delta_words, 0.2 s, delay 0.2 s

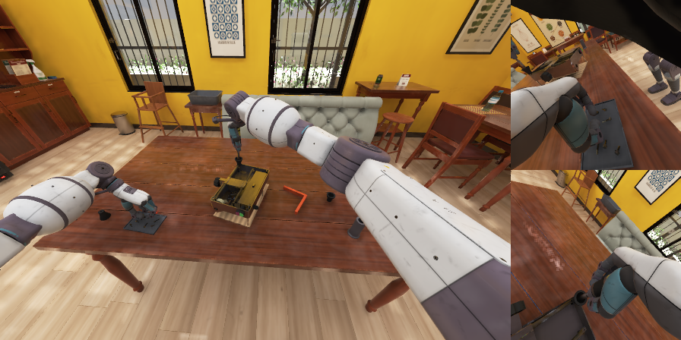R -90 432 758, 11 99 -2, -26 5 97, 22, tips 21 31 152, 33 75 154, 8 73 154. L -485 633 466, 9 98 -15, -100 9 -3, 1, tips 24 -43 134, 27 -74 136, 9 -54 93. Base. Head 0 38. Camera 662, 0 62 79, 100 0 0

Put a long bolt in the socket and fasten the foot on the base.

R right 1 down 5 away 1 tipaway 0 close 15t503519495i498486495m500493496 L right 0 open 1t500500500i500500500m500500500 B500500500 E499501
